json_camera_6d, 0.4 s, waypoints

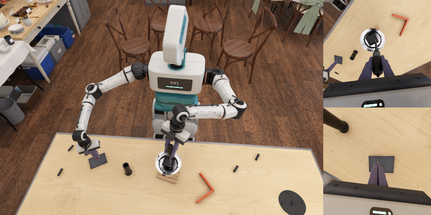R -420 325 1314, 16 64 75, -95 30 -6, 2. L 41 228 1014, -15 79 59, 79 45 -40, 30. Base. Camera 2026, -3 -63 -77
{"right": {"position": [-0.420, 0.325, 1.314], "rotation": [0.259, 0.707, -0.659, -0.953, 0.297, -0.056], "gripper": 0.002}, "left": {"position": [0.041, 0.228, 1.014], "rotation": [0.587, -0.406, 0.700, 0.795, 0.454, -0.403], "gripper": 0.030}, "base": [0.000, 0.000, 0.000]}

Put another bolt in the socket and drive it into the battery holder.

{"right": {"position": [-0.306, 0.295, 1.292], "rotation": [0.452, 0.459, -0.765, -0.762, 0.645, -0.063], "gripper": 0.005}, "left": {"position": [0.041, 0.227, 1.014], "rotation": [0.587, -0.406, 0.701, 0.795, 0.453, -0.403], "gripper": 0.000}, "base": [0.000, 0.000, 0.000]}
